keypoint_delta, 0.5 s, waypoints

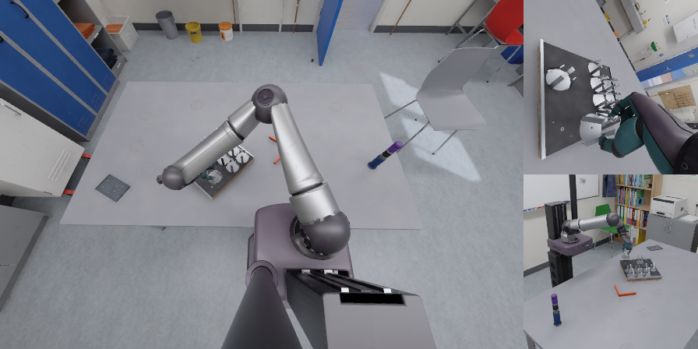R -219 692 328, 31 95 1, -6 1 100, 23, tips 16 20 124, 15 71 125, 6 45 63, -10 43 56, -22 42 51. Base. Camera 848, 0 91 41, 100 0 0

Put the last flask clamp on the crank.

R469508480498500515499500486t500511498i501489498m500500500r500500500l500500500 B500500500
